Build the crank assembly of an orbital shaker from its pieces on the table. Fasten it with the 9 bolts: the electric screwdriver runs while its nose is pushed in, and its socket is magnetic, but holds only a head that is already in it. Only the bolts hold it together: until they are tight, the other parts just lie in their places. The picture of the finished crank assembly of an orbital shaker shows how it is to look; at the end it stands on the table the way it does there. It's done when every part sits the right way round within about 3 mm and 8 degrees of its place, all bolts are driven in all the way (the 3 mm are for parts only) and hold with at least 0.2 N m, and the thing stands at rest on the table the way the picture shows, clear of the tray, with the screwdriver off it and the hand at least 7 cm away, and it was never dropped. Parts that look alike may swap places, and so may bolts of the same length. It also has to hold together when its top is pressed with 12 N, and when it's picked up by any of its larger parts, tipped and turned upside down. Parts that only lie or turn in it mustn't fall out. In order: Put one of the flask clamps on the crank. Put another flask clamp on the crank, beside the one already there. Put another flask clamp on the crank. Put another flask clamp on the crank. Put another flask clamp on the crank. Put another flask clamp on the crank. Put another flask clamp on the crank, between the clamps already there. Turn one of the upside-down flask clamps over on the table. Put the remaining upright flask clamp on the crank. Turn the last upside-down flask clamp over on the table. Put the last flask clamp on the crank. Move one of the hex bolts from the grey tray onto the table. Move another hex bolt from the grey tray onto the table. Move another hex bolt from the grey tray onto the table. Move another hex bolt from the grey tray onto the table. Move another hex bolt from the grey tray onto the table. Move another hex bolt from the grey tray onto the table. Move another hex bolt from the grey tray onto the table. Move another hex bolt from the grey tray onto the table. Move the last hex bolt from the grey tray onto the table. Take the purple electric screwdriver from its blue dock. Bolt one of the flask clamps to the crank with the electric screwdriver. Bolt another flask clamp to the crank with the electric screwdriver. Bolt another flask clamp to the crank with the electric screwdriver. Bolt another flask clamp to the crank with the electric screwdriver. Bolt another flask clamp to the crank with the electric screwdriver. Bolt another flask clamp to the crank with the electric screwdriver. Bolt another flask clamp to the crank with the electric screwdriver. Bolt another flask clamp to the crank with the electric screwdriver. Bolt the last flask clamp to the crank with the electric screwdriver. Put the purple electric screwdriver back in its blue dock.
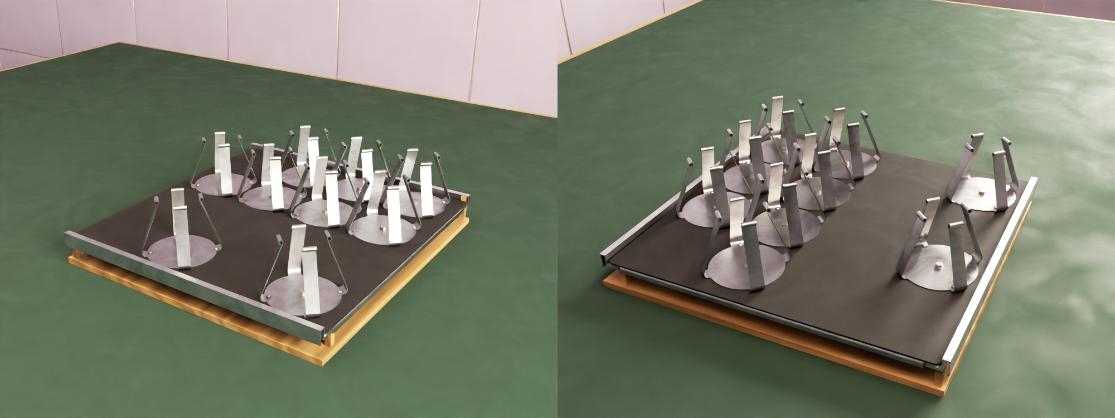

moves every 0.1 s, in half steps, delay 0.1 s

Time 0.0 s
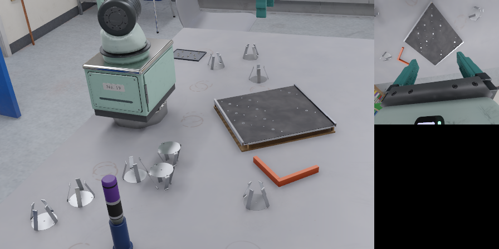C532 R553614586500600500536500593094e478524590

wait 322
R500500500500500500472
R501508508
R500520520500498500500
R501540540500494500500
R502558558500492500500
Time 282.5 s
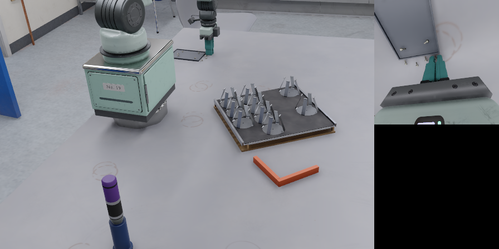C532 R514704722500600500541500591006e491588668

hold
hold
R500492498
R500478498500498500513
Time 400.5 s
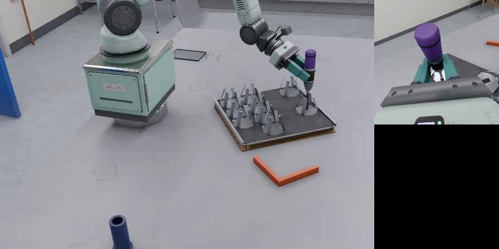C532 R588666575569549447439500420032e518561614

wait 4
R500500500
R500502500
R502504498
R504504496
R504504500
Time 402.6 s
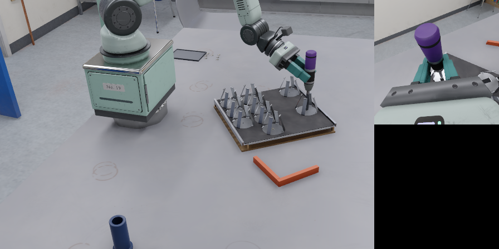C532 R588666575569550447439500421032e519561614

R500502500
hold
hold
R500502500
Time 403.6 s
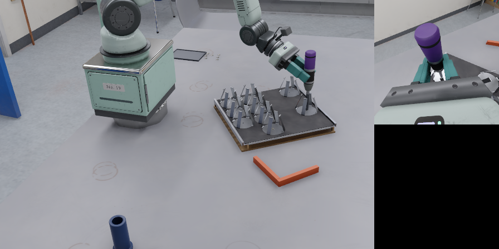C532 R588666575569549447439500421032e519561609

hold
hold
R500504500
R500506500
R500508500
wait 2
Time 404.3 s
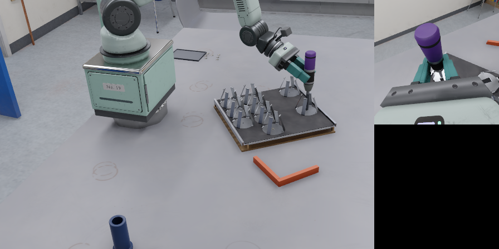C532 R588667575569549447439500421032e520561609

hold
R500506500
hold
hold
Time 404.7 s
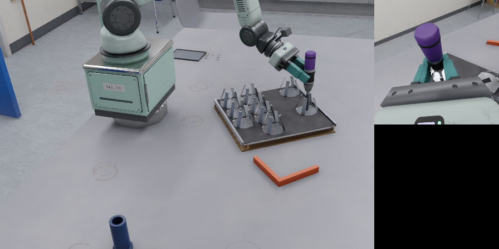C532 R588667575569549447439500420032e520561609

R500506500
hold
R500506500
R500506500
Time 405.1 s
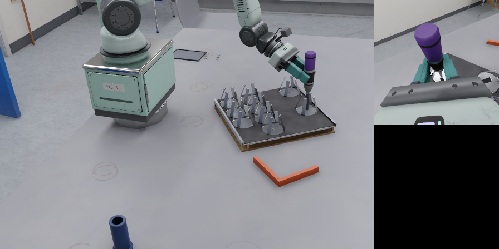C532 R588667575569549447439500420032e520561609

hold
R500506500
R500508500
hold
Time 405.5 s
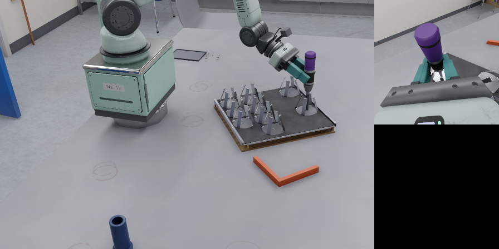C532 R588667575569549447439500420032e520561609

R500506500
hold
hold
R500506500
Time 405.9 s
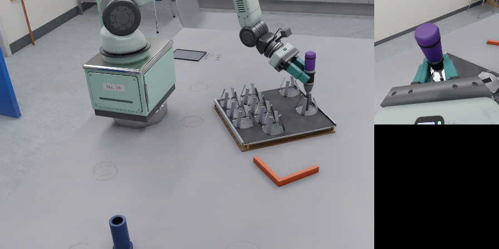C532 R588667575569549447439500420032e520562609

R500508500
hold
R500506500
hold
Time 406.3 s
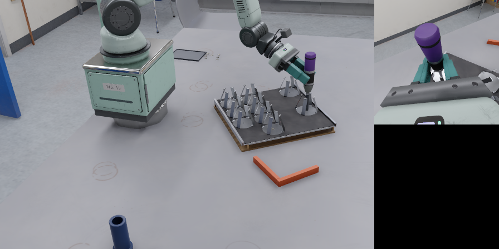C532 R588668575569549447439500420032e520562609

hold
hold
R500506500
hold
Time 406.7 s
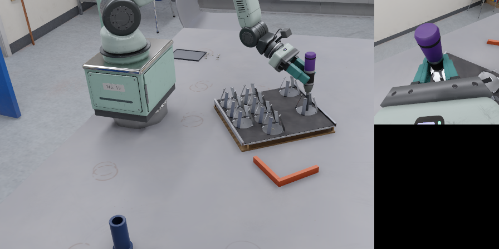C532 R588668575569549447439500420032e520562609

hold
R500506500
hold
hold
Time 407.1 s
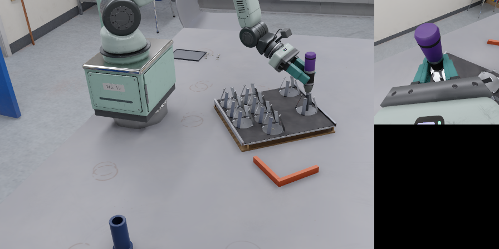C532 R588668575569549447439500420032e520562609

hold
Re507502465
hold
hold
R500504500
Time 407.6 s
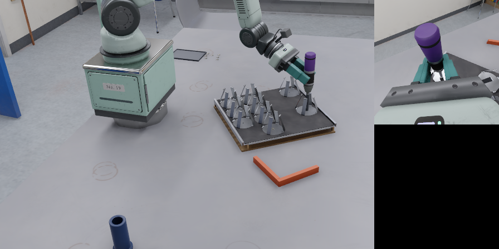C532 R588668575569549447439500421032e521562605

R500494500
R500482500
R502470498
R504456498
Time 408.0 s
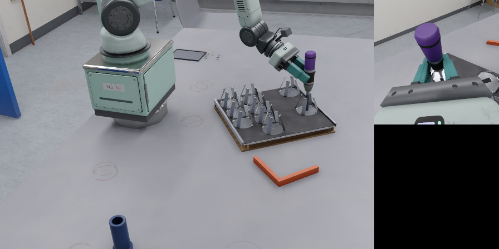C532 R588666575569549447439500420032e519559604

R504458496
R502466498
R502482498
hold
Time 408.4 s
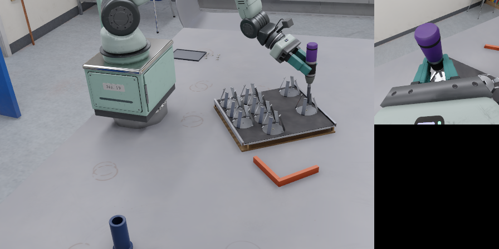C532 R589659574569550448439500420032e516555604

R500498500
hold
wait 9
R500494500
R500478500
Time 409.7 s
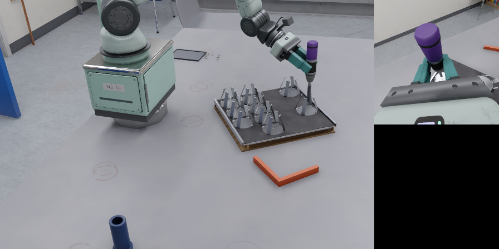C532 R589658574569550447439500420032e516554604

R498460502
R495446508500500502500
R487448517502500504500
R475472534507498508500
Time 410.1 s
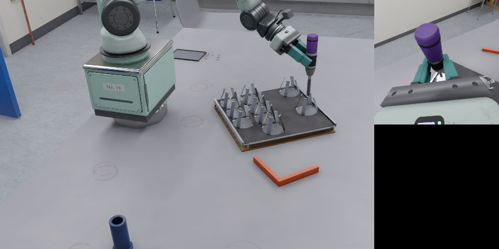C532 R588651575569550448439500420032e512549604

R460498555509496513500
R448522578513494517500
R441530589514494519500
R433534591516496521500
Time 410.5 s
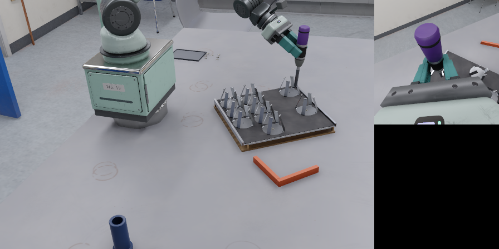C532 R581650585566559453442500419032e505543606

R431532594516496523500
R431536598516494523500
R437536599514494523500
R443536599514494523500
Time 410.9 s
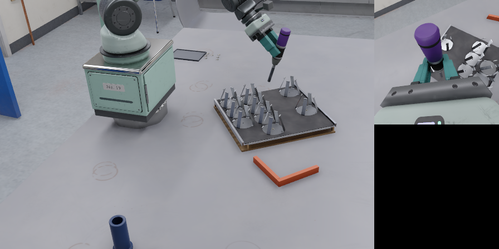C532 R565658607556575463445500417032e501540613

R448534602516494523500
R450534604516494523500
R452534606514494523500
R456532610514494523500
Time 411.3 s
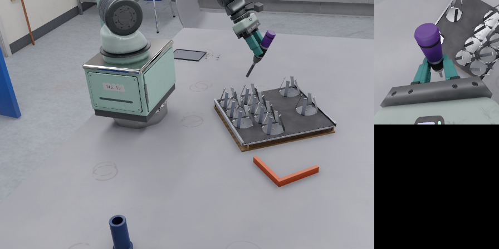C532 R555664625545585472448500415032e500542617

R462530609514494523500
R467530613514494525500
R473528612514494525500
R479528612514494523500
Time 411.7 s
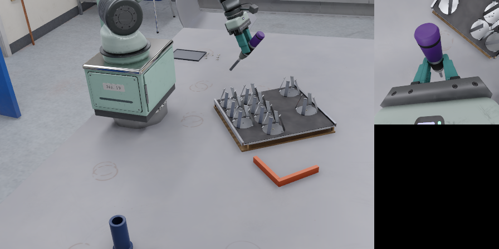C532 R546671650529594483452499412032e507549621

R483530612514494523500
R485530614514494523500
R487528611514494523500
R486528609512494523500
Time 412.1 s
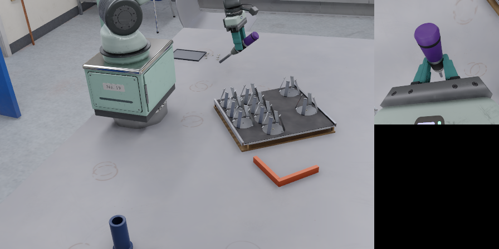C532 R542678673513599493456500410032e515562625

R486530607512494521500
R487532589509496517500
R489534567507496513500
R495534540505498510500
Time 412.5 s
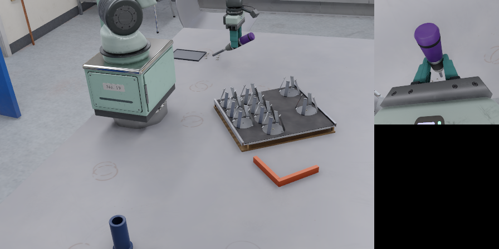C532 R540683692500600500459500409032e519574631

R498528520
R499516508
hold
hold
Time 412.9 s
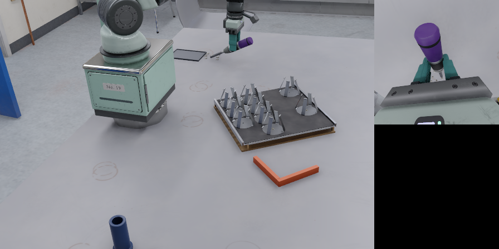C532 R539689698496600502460500408032e520582634

hold
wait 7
R500504500502500504500
R500512500505500510500
R498520500507500515500
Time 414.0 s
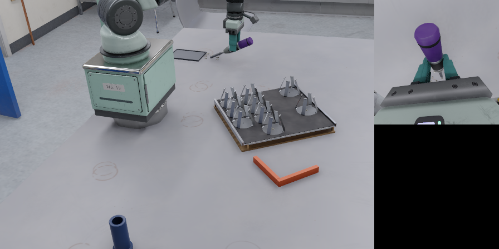C532 R539690697495600502460500408032e521583634

R494524502509500517500
R494522502507500515500
R494514502505500512500
R492508503
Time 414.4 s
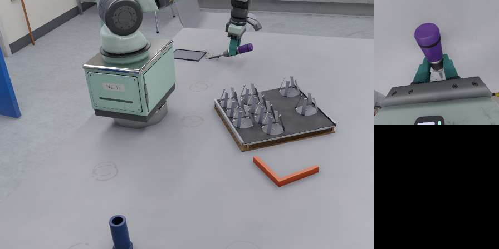C532 R538694698484598507460500408032e525590630

R492502503
hold
R498500502
hold
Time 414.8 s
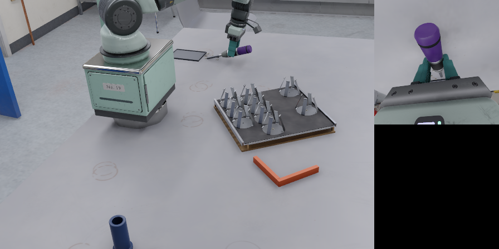C532 R537695698481598509460500408032e525592630

R500500500
hold
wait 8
R500498500
hold
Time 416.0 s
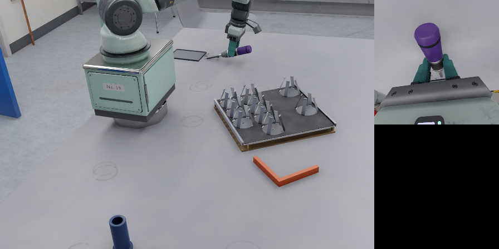C532 R536695698481598509460500408032e525592630

R496498502
R494498504
R490500507
R487500507
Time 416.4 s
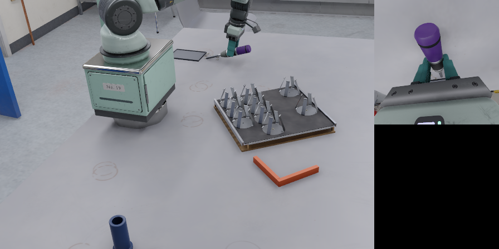C532 R536695699481598508460500408032e525591630

R485500507
R486500505
R492500503
R494500502
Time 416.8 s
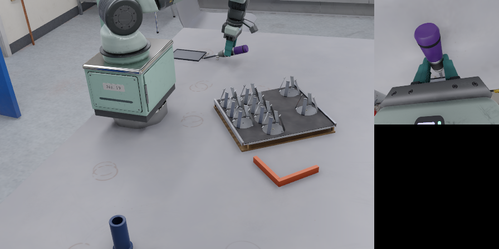C532 R533695700481598508460500408032e524591631

R496498502
hold
hold
hold
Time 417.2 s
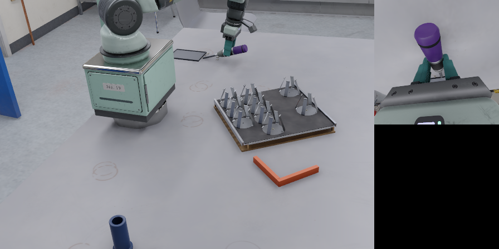C532 R532695700481598508460500408032e524590632

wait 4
R504494500500500498500
R510488495498500496500
R516474495495500488500
R516460495490500479500
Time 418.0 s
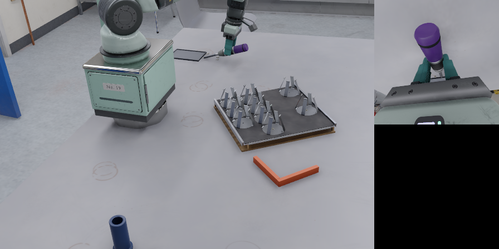C532 R534693699485599507460500408032e523588632

R514448495488500471500
R512444493485500467500
R510452493488500473500
R508464497490500481500
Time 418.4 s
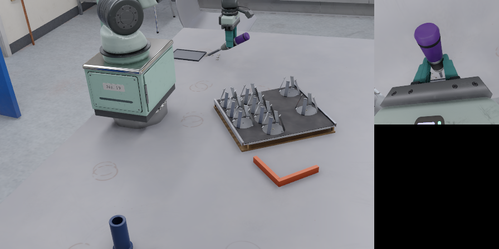C532 R536684699504600499460501408032e517577637

R506480498495500490500
R500492498498500496500
hold
R500498500
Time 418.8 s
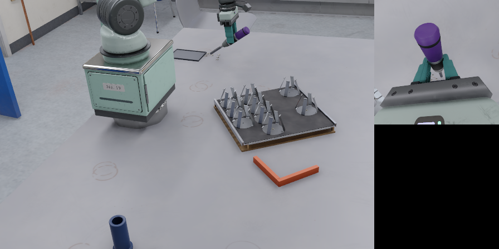C532 R537681698510599496460500408032e513572639

hold
hold
hold
hold
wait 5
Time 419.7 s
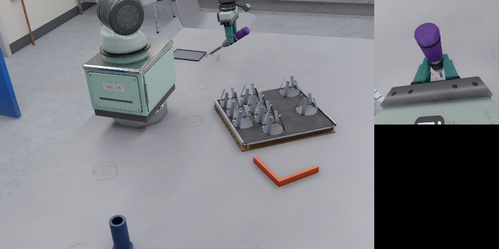C532 R537681698510599496460500408032e513572639

hold
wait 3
R500486500
R500470500
R501458492500502498500
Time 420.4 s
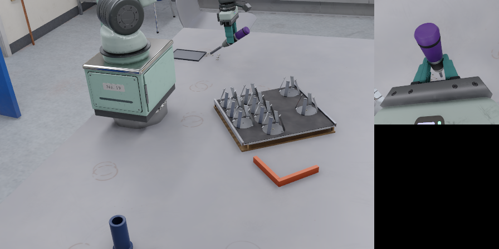C532 R537679698510599496460500408032e512570639

R504456478498508496500
R510460447495516490500
R511468415491524485500e482444469
R514470395489528483500
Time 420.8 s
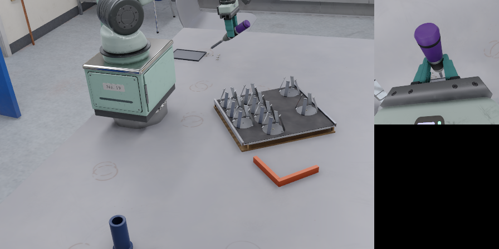C532 R538672693513599494455500411032e510564636

R515472388487530483500
R517472388484532481500
R515472384484532481500
R515472384483532483500
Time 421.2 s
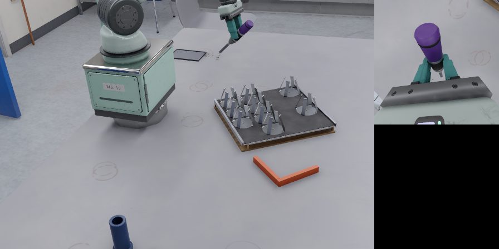C532 R541667671523596482438500422032e505552629

R515472382483532485500
R513472383481534485500
R511470387481532485500
R511472387479532488500
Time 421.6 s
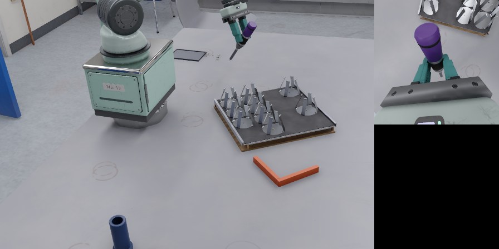C532 R544661647528590465421500438032e500545625

R509472385479532488500
R509472385477532490500
R511470387477532492500
R511470385477532492500
